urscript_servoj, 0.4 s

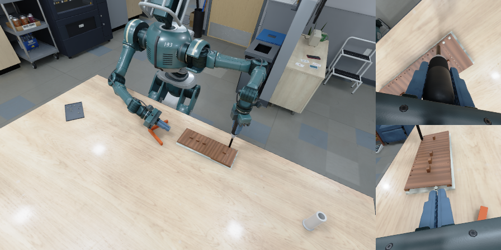R joints 46 0 -66 77 -91 47 -52, 388 242 826, -16 90 -40, 98 17 0, 2. L joints 81 105 -76 102 -87 95 -53, 284 567 926, 0 1 -100, 77 64 0, 32. Torso joints 316. Base. Camera 1007 639 1612, -64 -29 -71, -49 87 9
servoj([0.8078, -0.0040, -1.1518, 1.3495, -1.5917, 0.8216, -0.9111]) # right
rq_move(251) # right
servoj([1.4224, 1.8384, -1.3271, 1.7887, -1.5166, 1.6644, -0.9201]) # left
rq_move(180) # left
set_torso([0.316])
set_base([0.000, 0.000, 0.0000])

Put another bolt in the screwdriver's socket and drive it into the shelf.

servoj([0.8082, -0.0051, -1.1519, 1.3477, -1.5919, 0.8216, -0.9111]) # right
rq_move(255) # right
servoj([1.4150, 1.8429, -1.3411, 1.7910, -1.5162, 1.6418, -0.9227]) # left
rq_move(255) # left
